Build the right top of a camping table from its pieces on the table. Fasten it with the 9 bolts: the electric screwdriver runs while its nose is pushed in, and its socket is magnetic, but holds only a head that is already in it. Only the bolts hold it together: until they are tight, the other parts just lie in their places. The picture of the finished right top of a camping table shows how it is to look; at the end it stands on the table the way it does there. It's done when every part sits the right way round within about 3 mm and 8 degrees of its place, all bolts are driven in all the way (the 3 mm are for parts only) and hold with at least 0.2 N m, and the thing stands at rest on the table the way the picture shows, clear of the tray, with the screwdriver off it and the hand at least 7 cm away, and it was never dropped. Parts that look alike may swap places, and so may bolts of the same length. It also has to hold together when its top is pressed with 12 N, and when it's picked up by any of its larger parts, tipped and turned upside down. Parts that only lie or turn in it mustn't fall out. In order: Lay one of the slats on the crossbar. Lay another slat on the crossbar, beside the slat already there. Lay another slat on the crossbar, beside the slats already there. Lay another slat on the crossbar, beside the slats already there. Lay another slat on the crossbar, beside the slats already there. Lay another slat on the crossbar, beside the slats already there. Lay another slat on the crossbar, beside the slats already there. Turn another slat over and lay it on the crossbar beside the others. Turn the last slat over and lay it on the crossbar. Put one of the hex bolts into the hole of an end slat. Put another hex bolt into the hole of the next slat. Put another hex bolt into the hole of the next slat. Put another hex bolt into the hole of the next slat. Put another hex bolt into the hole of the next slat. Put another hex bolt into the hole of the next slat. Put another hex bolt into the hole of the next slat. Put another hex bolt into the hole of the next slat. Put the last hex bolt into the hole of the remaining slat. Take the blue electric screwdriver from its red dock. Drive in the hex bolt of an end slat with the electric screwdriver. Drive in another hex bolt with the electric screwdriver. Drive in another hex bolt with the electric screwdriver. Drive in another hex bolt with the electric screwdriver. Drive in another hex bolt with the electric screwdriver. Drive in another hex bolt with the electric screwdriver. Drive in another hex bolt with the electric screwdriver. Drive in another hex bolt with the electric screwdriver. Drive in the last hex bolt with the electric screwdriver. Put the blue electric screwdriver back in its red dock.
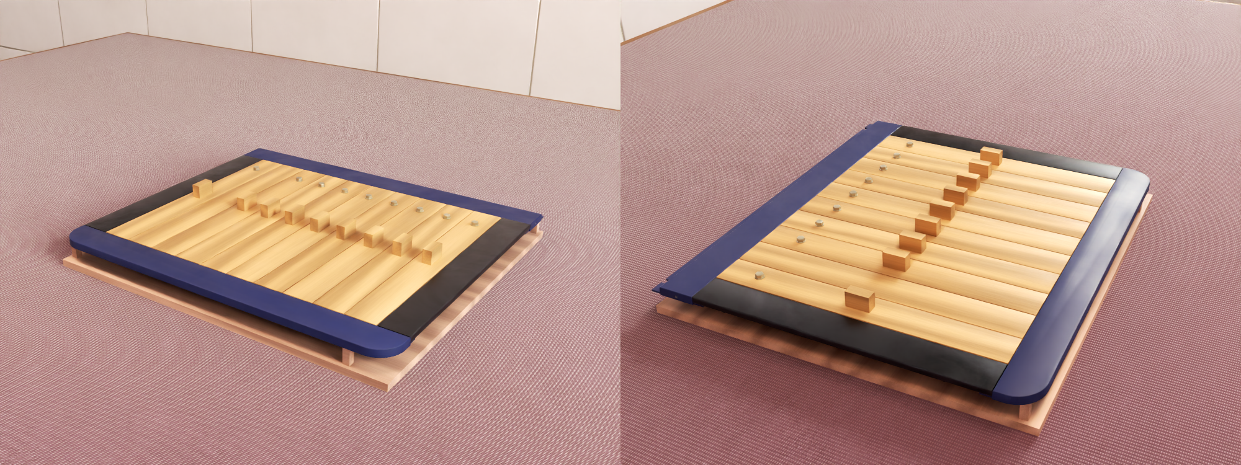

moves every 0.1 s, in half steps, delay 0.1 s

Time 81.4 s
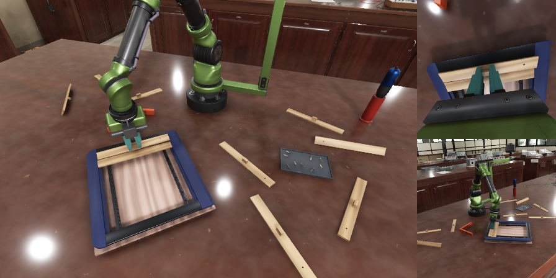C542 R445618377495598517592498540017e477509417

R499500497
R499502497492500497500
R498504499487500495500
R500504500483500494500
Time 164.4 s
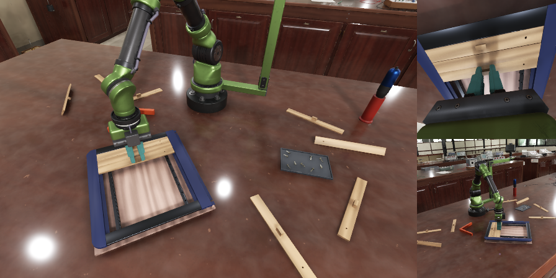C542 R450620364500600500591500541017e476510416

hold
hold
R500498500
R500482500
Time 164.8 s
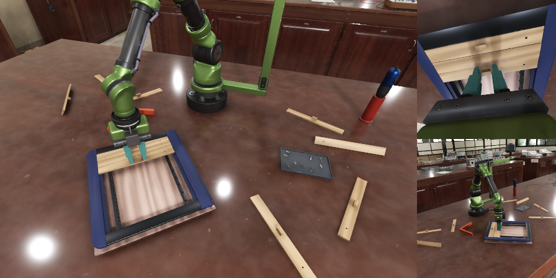C542 R450620364500600500591500541027e476510416

R503460497
R519442488500508500500
R539434476500520500504
R561444463500532500500
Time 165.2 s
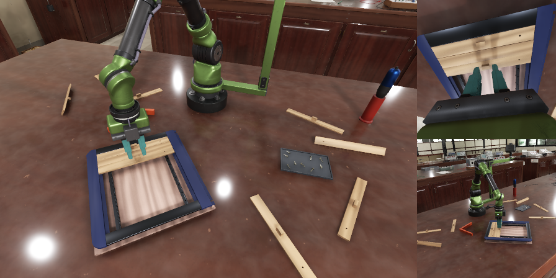C542 R451613363500600500592500539027e478508419

R581462453500540500500
R593480451500544500500
R594490452500546500500
R593498449500546500500
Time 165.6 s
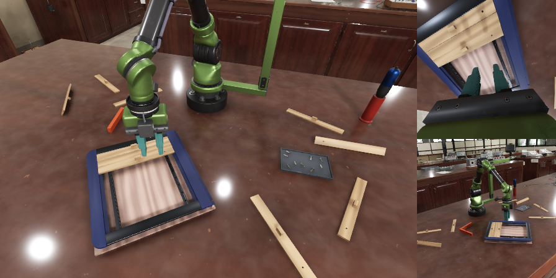C542 R467604354499600500599501512031e487506418

R592500446500546500500
R594500447499546497500
R595500450499546497500
R594498452498546499500
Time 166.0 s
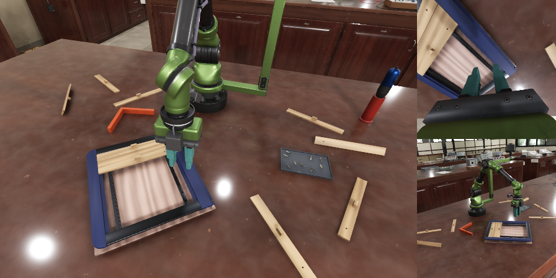C542 R487603343499600501598501479031e495509411

R593498449500546500500
R591500448500546500500
R591502448498546499500
R591502448498546499500
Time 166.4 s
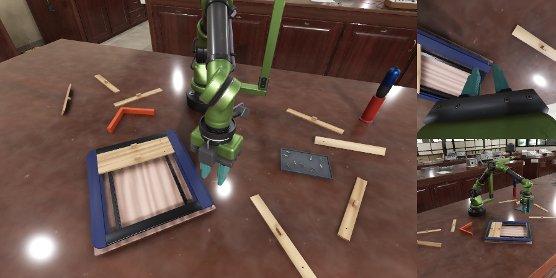C542 R506603333499600501585501447031e504515403

R591504448498546499500
R591506448498546499500
R590508448498546499504
R586516451500542500500
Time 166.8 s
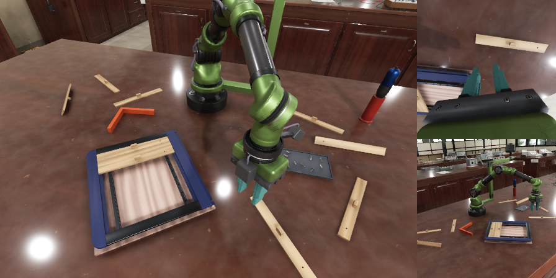C542 R526604322500600501562501422031e515525395

R579522454500536500500
R552530470498524499500
R524532486498512499504
R507522494498504499497
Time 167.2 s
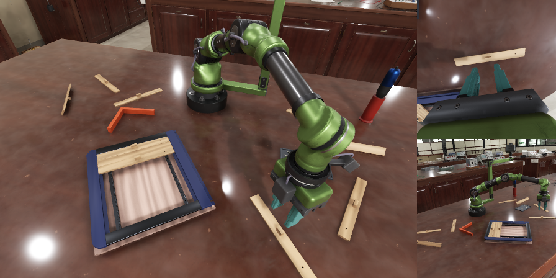C542 R542608313499600501540501408035e523542387

hold
hold
hold
hold
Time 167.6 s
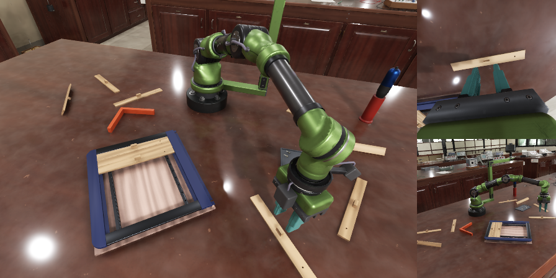C542 R543611312500600501538501408032e524544387

hold
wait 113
R498514499
R498530499
R498546499
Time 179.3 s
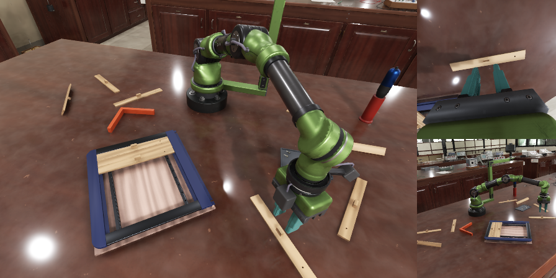C542 R542613312500600500539501408032e524544387

R500552500
R500550500
R500538500
R500524500
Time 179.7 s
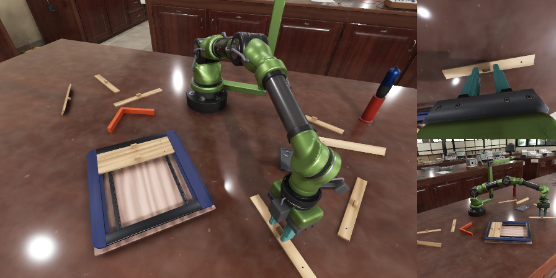C542 R542623312500600501538501408032e524547386

R500510500
hold
R500500500500500500468
hold
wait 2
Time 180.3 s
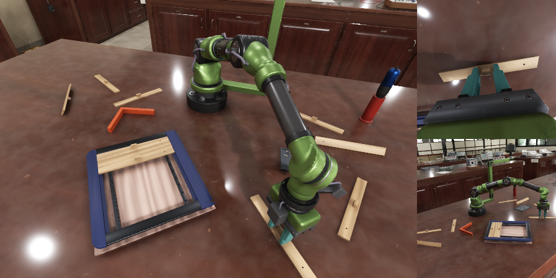C542 R542625312500600501539501408032e524548385

hold
hold
hold
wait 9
R500496500
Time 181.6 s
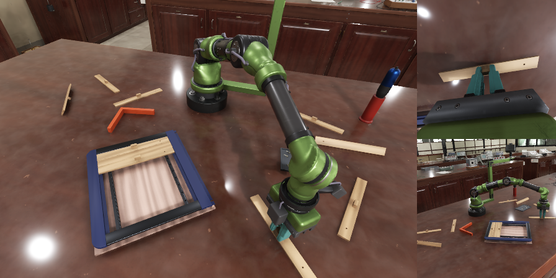C542 R542625312500600501539501408017e524548385

R500480500
R498458499
R490434505500494500500
R474420514500486500500
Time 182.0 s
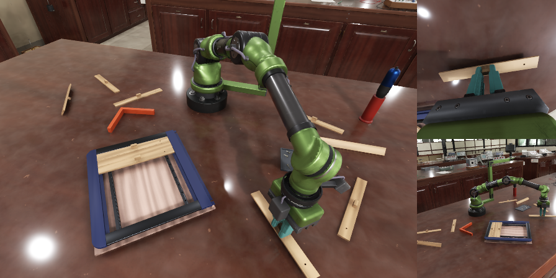C542 R542619312500600500539500408017e524547386

R450426526500474500500
R427442537503464499500
R413462545502456501500
R407478551502452501500
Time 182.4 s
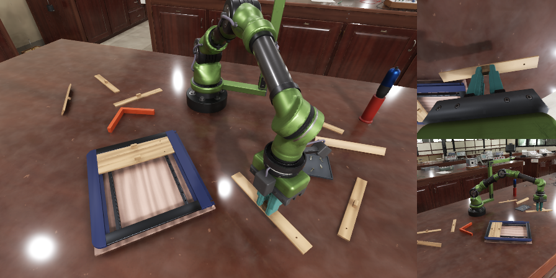C542 R530605318500600500557500418017e518531392

R406492553502452501500
R403496550500452500500
R401500549500450500500
R401500549502450501500
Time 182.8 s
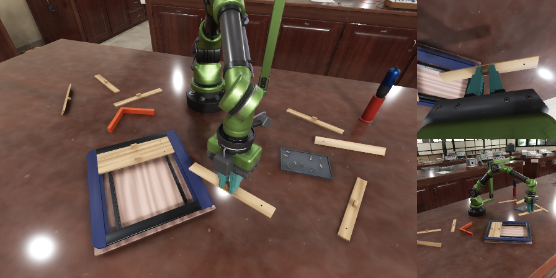C542 R510603329500600500583500444017e507518400

R401500549502452501500
R403498550502452501500
R403500550501450503500
R403502550499450502500
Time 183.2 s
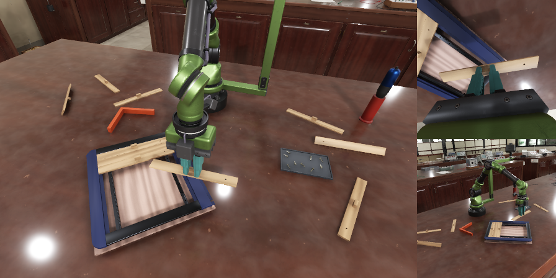C542 R489603340500600501597500477017e496511408

R401502549500450500500
R401500549502450501500
R403506550502452501500
R406518548500452500500
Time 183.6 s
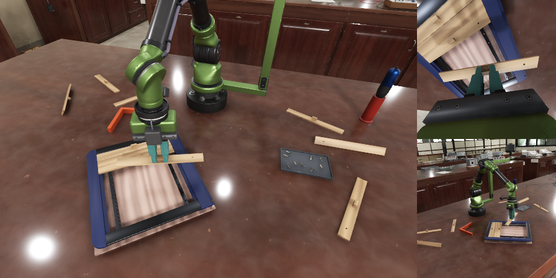C542 R468604350500600501599500513017e487508414

R421538541500458500500
R437554532500468500500
R463556518502482501500
R487544506
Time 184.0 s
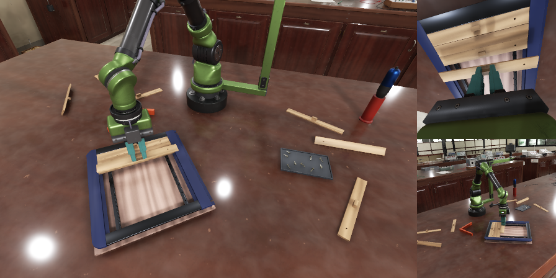C542 R452612358500600501592499539017e479509416

R500526500499498502500e489508494
hold
hold
hold
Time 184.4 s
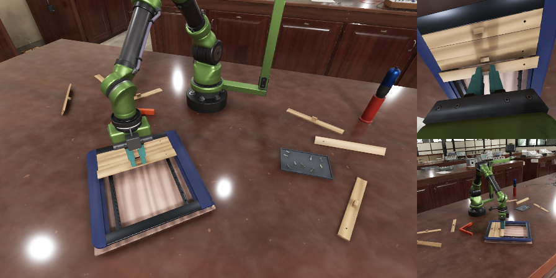C542 R452617358500600500591500541017e476511414

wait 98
R501504498501502498500
R503508499500502496500
R503510499
R502508501501500496500
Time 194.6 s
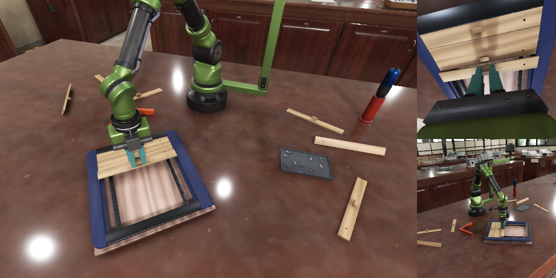C542 R452618358501600500592499540017e475512414

hold
R500502500
R498502499
R496502499
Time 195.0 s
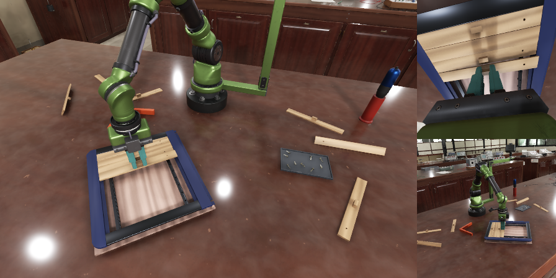C542 R453619358503600501592497540017e474512414

R496502499499500502500
R498502499499500504500
R497504501
R499504502497500503500
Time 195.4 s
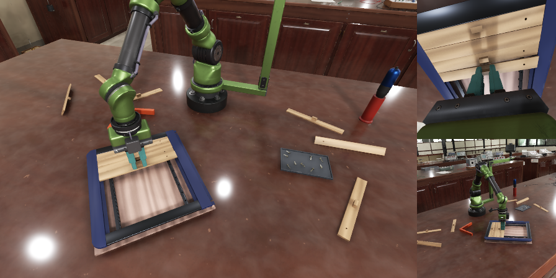C542 R452619358502600501592498540017e475512413

hold
R499502502499500502500
hold
hold
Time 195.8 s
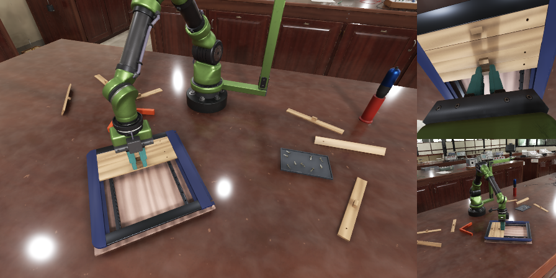C542 R452620359500600499592500540017e475512414

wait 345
R501502498
hold
hold
hold
R501502498500500500500
hold
hold
hold
hold
hold
hold
hold
hold
hold
hold
hold
hold
hold
hold
hold
hold
hold
hold
hold
hold
hold
hold
hold
hold
hold
hold
hold
hold
hold
hold
hold
hold
hold
hold
hold
hold
hold
hold
hold
hold
hold
hold
hold
hold
hold
hold
hold
hold
hold
hold
hold
hold
hold
hold
hold
hold
hold
hold
hold
hold
hold
hold
hold
hold
hold
hold
hold
hold
hold
hold
hold
hold
hold
hold
hold
hold
hold
hold
hold
hold
hold
hold
hold
hold
hold
hold
hold
hold
hold
hold
hold
hold
hold
hold
hold
hold
hold
hold
hold
hold
hold
hold
hold
hold
hold
hold
hold
hold
hold
hold
hold
hold
hold
hold
hold
hold
hold
hold
hold
hold
hold
hold
hold
hold
hold
hold
hold
hold
hold
hold
hold
hold
hold
hold
hold
hold
hold
hold
hold
hold
hold
hold
hold
hold
hold
hold
hold
hold
hold
hold
hold
hold
hold
hold
hold
hold
hold
hold
hold
hold
hold
hold
hold
hold
hold
hold
hold
hold
hold
hold
hold
hold
hold
hold
hold
hold
hold
hold
hold
hold
hold
hold
hold
hold
hold
hold
hold
hold
hold
hold
hold
hold
hold
hold
hold
hold
hold
hold
hold
hold
hold
hold
hold
hold
hold
hold
hold
hold
hold
hold
hold
hold
hold
hold
hold
hold
hold
hold
hold
hold
hold
hold
hold
hold
hold
hold
hold
hold
hold
hold
hold
hold
hold
hold
hold
hold
hold
hold
hold
hold
hold
hold
hold
hold
hold
hold
hold
hold
hold
hold
hold
hold
hold
hold
hold
hold
hold
hold
hold
hold
hold
hold
hold
hold
hold
hold
hold
hold
R500502500500500500514
R500502500500500500510
hold
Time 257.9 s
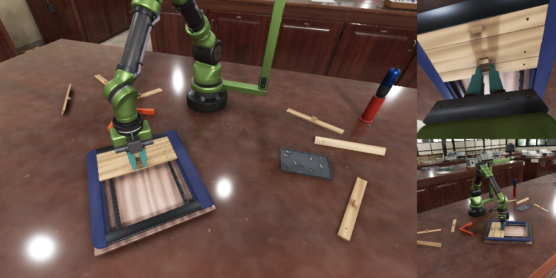C542 R452620358500600500592500540017e475512413

hold
R500498500
R500480500
R504458500500502500500
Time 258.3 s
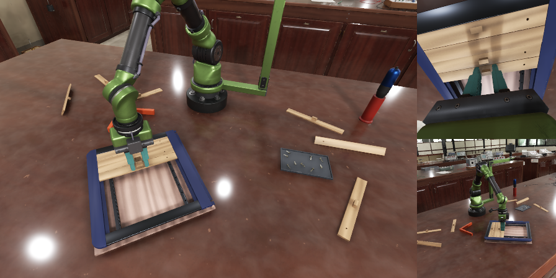C542 R452620358500600500592500540027e475512413

R525440496500512500500
R552432491502524501504
R577444488504540501500
R594462483504550500500
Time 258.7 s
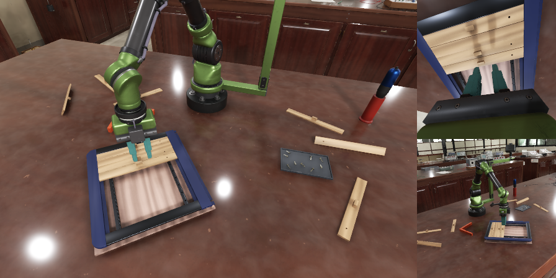C542 R458609358500600500595500532027e481507418

R604478483504556500500
R606486484504558500505
R608494484503558499500
R611500483503558499497
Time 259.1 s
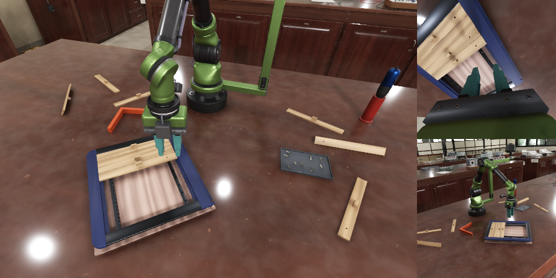C542 R479603354500600503600501493032e491505418

R612502479503558499500
R611502477505558498500
R611500477503558497500
R610500479503558497500
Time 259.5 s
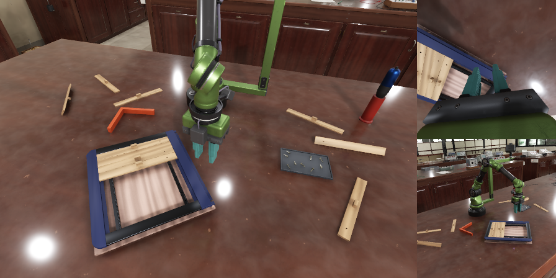C542 R502603350502600506588501453029e500507414

R608500480501558496500
R605500481501558496500
R608500480502558494504
R610500479502558494500
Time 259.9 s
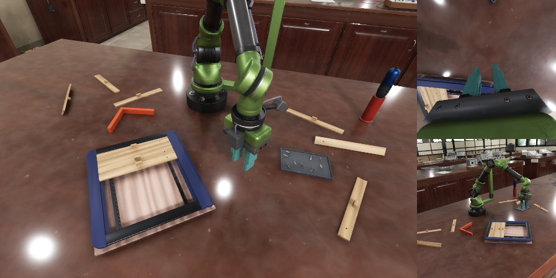C542 R525603346506600506561501421029e509510410

R610502479501558496500
R610502479500558496500
R606500477500558496505
R607500475500558496500
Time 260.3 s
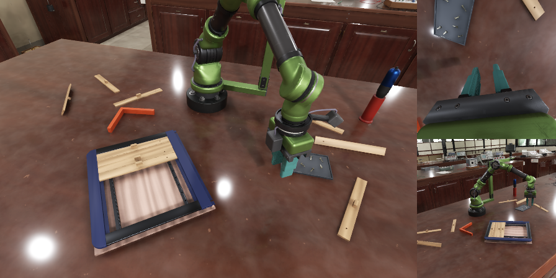C542 R549603341511599504523501403033e520515407

R607500475500558496497
R608500478498558495500
R606502477498558495500
R606506477497558497500e555556488
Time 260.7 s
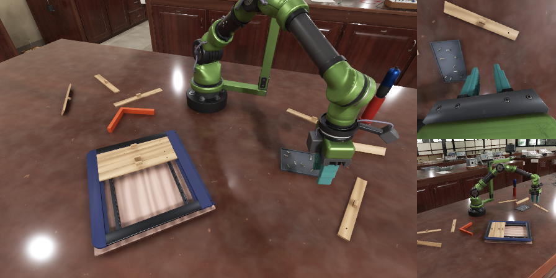C542 R571603336514599498480501402034e532523404

R602514478497556497500e546566479
R593522479497550497500
R561532484499534497500
R528536493499516497500
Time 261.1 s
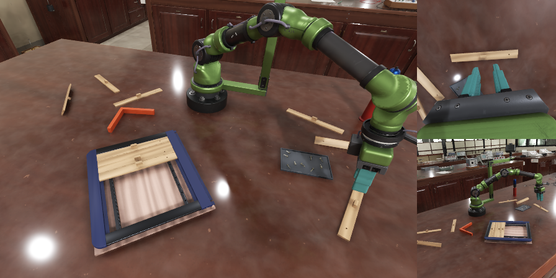C542 R593606331513599491444500417031e543537401

R506526496
hold
hold
hold
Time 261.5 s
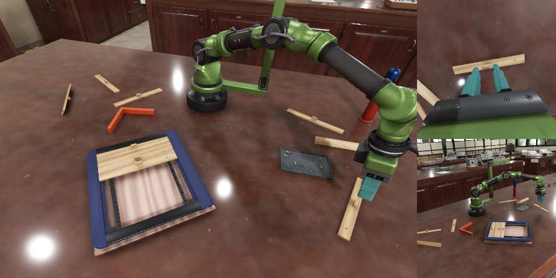C542 R597611331513599490438500422031e546542400

hold
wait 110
R500512500
R503528499
R503544499
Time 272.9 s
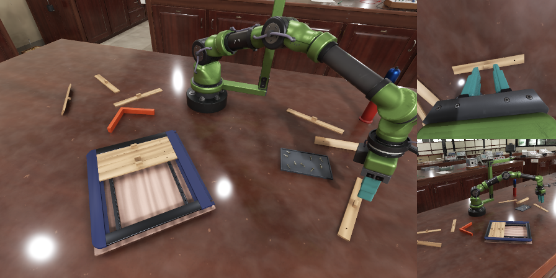C542 R596612331514599490438500422031e546542400

R503552499
R501550498
R501540498
R500524500
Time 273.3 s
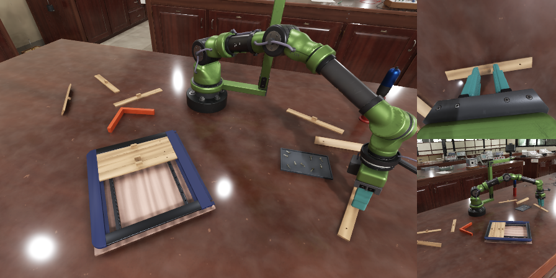C542 R597622330513599490438500422031e547546399

R499512502
hold
R500500500500500500469
hold
hold
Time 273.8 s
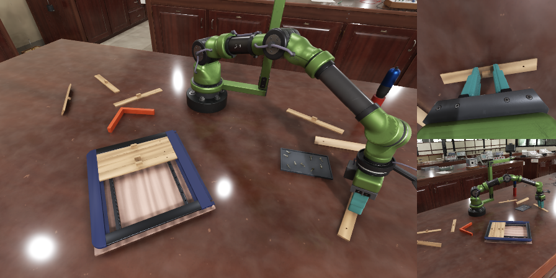C542 R597625330514599490438500422031e547547398

hold
hold
hold
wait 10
R500494500
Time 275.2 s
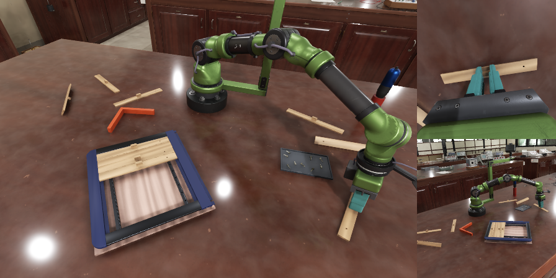C542 R597625330513599490438500422017e547547398

R500476500
R498452499500498500500
R486430503500492500500e479458505
R466422505500482500500
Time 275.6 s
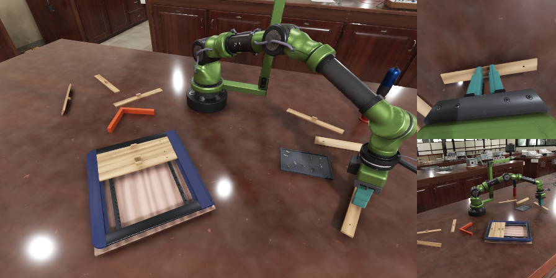C542 R596618330514599490439500421017e546545399

R441432510500468500500
R418450515500456500500
R403468515502448501500
R396482515502444501500
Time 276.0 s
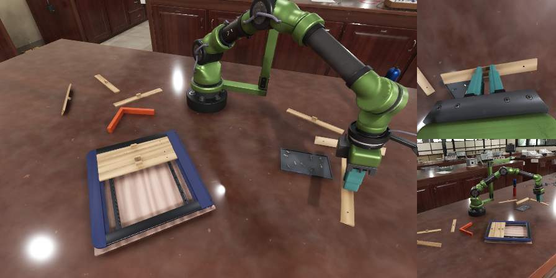C542 R583605333516598493461500408017e537530401

R396492517502444501500
R396498517500444500500
R395500519500444500500
R395500519502442501500
